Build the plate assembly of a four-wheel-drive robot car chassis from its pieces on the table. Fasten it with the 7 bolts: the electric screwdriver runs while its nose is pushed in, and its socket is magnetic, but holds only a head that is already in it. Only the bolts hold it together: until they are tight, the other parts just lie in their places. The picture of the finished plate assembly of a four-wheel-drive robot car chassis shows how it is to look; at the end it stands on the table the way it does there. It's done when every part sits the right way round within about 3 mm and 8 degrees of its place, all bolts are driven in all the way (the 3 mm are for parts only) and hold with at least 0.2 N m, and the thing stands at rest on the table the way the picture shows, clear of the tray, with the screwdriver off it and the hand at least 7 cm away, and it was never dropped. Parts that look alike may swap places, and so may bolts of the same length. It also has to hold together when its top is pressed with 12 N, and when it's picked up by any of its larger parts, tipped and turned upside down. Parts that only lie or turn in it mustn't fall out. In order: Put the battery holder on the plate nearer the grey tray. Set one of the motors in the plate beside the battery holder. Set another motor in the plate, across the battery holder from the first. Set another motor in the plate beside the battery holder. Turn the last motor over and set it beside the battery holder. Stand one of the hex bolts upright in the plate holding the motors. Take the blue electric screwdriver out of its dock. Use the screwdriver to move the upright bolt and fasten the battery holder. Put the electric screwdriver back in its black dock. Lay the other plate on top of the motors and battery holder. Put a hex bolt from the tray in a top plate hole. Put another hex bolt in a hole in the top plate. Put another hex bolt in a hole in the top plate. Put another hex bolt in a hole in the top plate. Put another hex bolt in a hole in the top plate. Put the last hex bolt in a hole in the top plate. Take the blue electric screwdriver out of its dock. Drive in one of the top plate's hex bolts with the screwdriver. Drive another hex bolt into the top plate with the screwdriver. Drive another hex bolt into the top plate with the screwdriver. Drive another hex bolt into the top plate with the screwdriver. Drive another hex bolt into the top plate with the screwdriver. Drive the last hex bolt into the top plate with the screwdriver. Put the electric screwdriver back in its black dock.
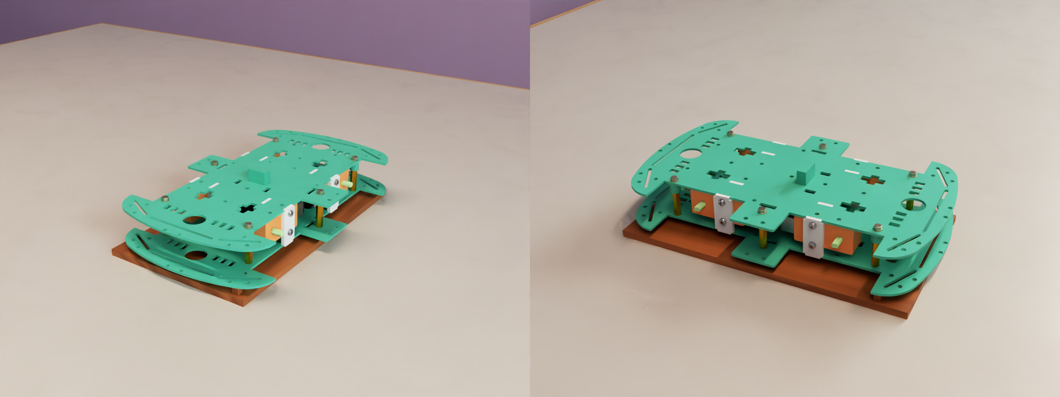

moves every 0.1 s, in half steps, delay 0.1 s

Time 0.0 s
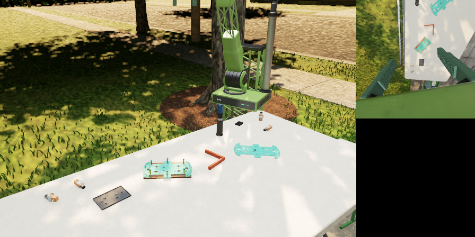C524 R510523631499600499582501442104e568501722

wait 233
R500502500e502490504
Re505480507
Re506474508
Re506472508
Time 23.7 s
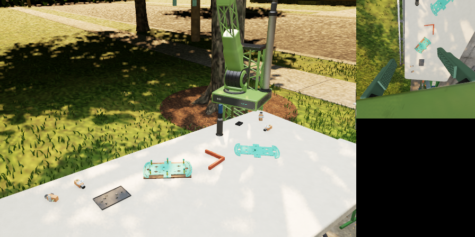C524 R510523631499600499582501442104e569497723

Re506468508
Re505464510
Re506460511
Re506458511
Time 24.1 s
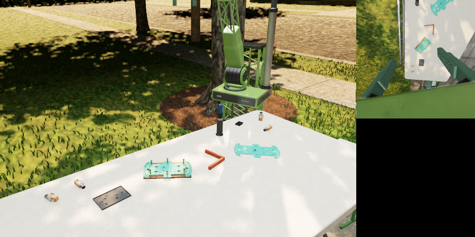C524 R510523631499600499582501442104e570489725

Re505456510
Re505454510
Re506452508
Re505452507
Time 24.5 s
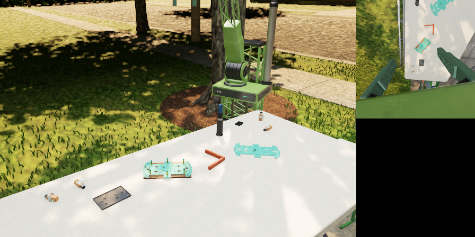C524 R510523631499600499582501443104e572479727

Re505454507
Re503456505
Re502458504
Re502460504
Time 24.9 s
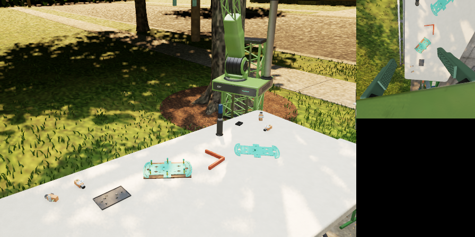C524 R510523631499600499582501443104e572469728

Re502464501
Re502468501
Re502470501
R500498500e500474500
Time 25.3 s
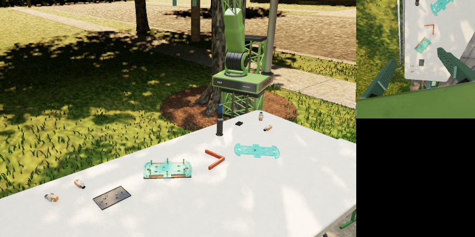C524 R510523631499600499582501443104e572462728

hold
R500498500e500486500
hold
hold
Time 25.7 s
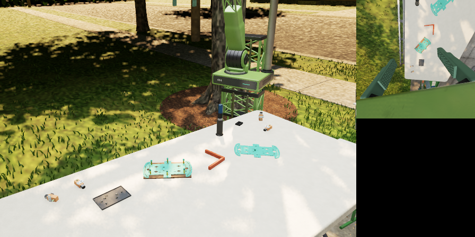C524 R510523631499600499582501443104e572458728

hold
hold
hold
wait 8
B501500502
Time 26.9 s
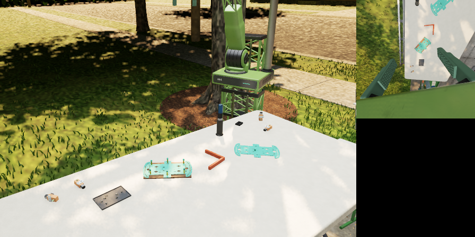C524 R510523631499600499582501443104e572459728

B502499505
B503498508
B504499511
B506498514
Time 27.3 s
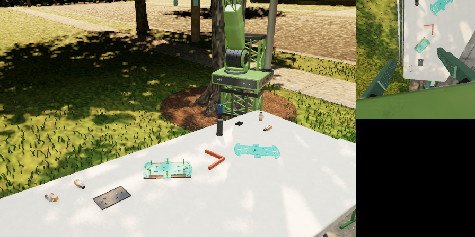C524 R513523628499600499583501445104e573459726

B507497517
B509497520
B510496522
B512494525
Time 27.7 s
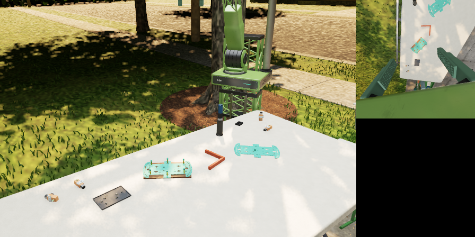C524 R520523620499600499586501450104e574459722

B513493528
B515493531
B517492534
B519489536
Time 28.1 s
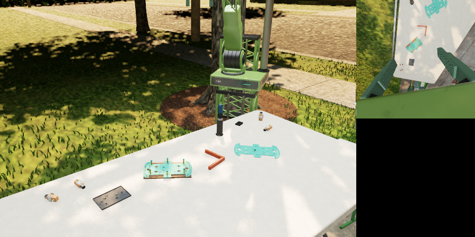C524 R530523608499600499591501458104e574459714

B521487539
B522486541
B524484543
B526482546
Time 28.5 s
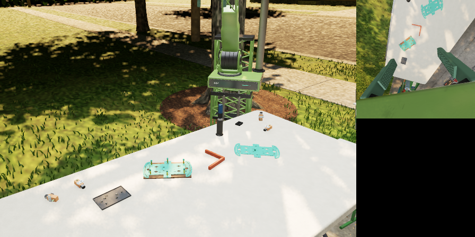C524 R543523593499600499595501470104e574459704

B528479548
B529475550
B530472552
B531470554
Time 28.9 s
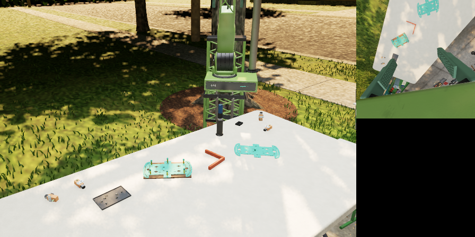C524 R558523578499600499599501485104e571459693

B532466555
B532462557
B533459558
B533456560
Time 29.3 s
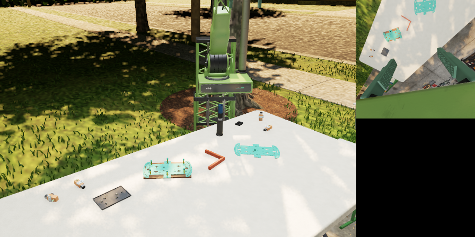C524 R574523565499600499600501502104e567459680

B531451561
B530448562
B530445563
B527441565
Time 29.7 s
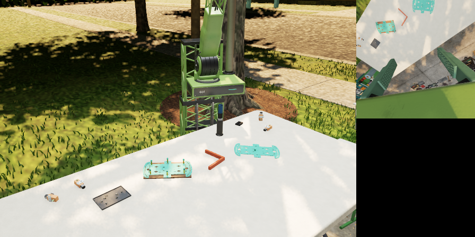C524 R589523555499600499598501522104e560459667

B525438566
B523436566
B519434566
B516432566
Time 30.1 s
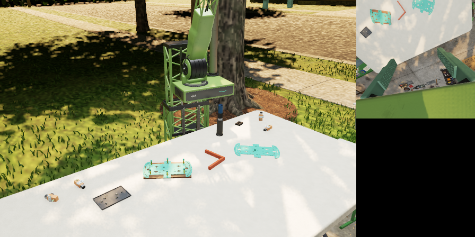C524 R600523552500600499592501539104e552459658

B513430566
B509429567
B505429567
B501430566
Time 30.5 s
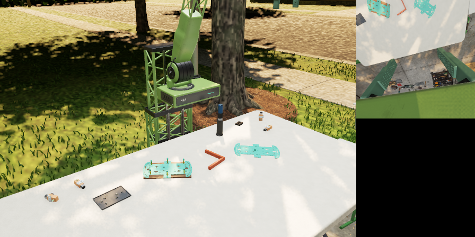C524 R608523555500600498581501559104e537459646

B498431566
B495432566
B491433565
B488435564
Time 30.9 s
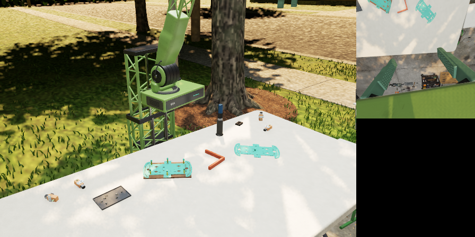C524 R611523564500600499569501573104e526459640

B486438563
B483441562
B480445562
B479448560
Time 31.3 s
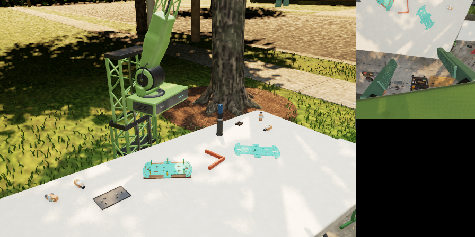C524 R610523578500600499553501585104e512459636

B478451559
B477454557
B476458555
B475462554
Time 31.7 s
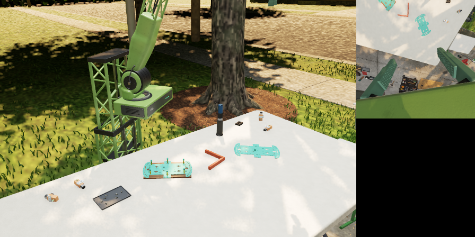C524 R604523598501600499535501594104e495459635

B476465552
B477469550
B477472548
B478475546
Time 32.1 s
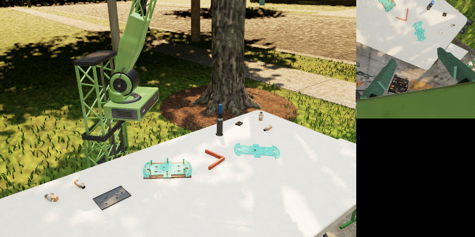C524 R597523618501600499520501598104e483459637

B479478543
B480481541
B481483539
B483485536
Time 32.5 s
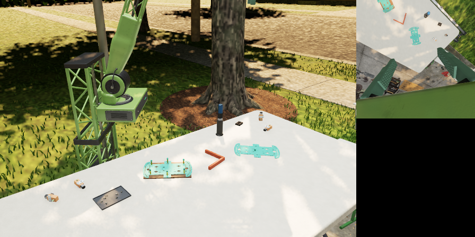C524 R589523635501600499507501600104e474459639

B484487534
B486489531
B487491528
B489493526
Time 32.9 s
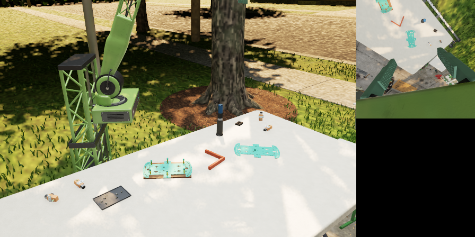C524 R582523649501600499498501600104e467459642

B490493523
B491495520
B493496517
B495496514
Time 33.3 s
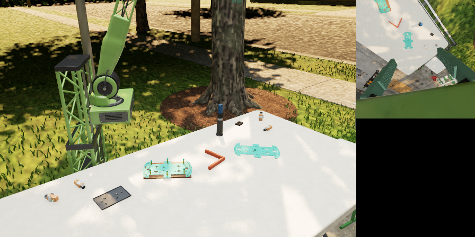C524 R577523659501600499491501600104e463459644

B495497511
B496498508
B498499505
hold
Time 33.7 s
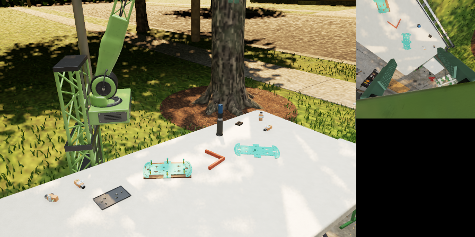C524 R575523663502600499489501599104e461459645

hold
hold
hold
hold
hold
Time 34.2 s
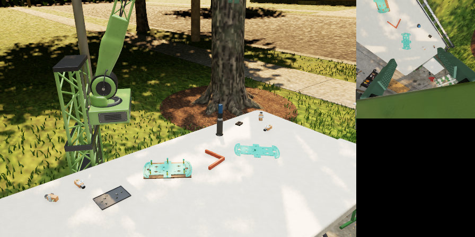C524 R575523663501600499489501599104e461459645

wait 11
R500506500
R500518500e500518500
R500530500e500534500
R500540500e500544500
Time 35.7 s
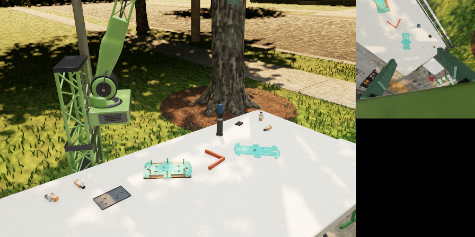C524 R575526663501600499489501599104e461460645

R500548500e500550500
R500556500e500560500
R500564500e500568500
R500566500e500578500
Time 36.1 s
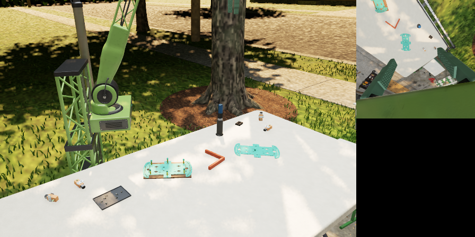C524 R575540663501600499489501599104e461472645

R500566500e497588500
R500564500e497596500
R500560500e496600499
R498552499e493602499
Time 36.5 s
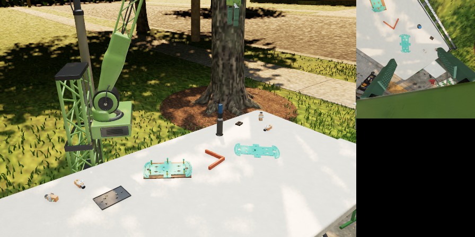C524 R576554663501600499489501599104e462483646

R497542500e493598499
R497530500e493588499
R500518500e493574499
R500508500e496556499
